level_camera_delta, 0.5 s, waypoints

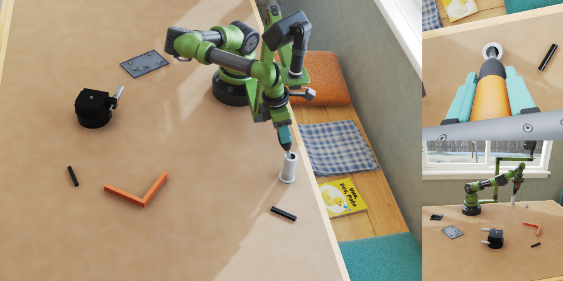R 250 1168 1222, 27 96 4, 14 0 -99, 36. Camera 1354, 3 70 71, 100 -4 0

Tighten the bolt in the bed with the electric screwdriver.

R482462498502500489490
